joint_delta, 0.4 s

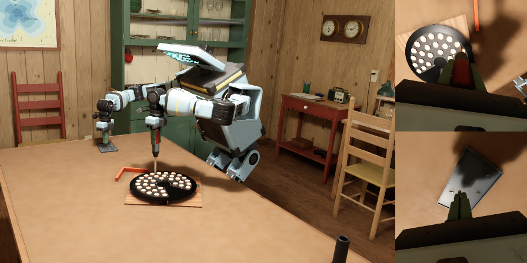R joints 100 46 -79 84 -102 86 90, 571 -307 45, 0 0 -100, -80 -60 0, 2. L joints 122 41 -87 103 -86 94 2, 506 195 193, 0 0 -100, -86 -51 0, 32. Torso joints 385. Base. Camera 1220 1587 719, -54 -79 -29, -84 54 6

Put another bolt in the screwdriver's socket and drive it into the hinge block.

R505507530533571510352498 L512499510497513514500468 B500500500
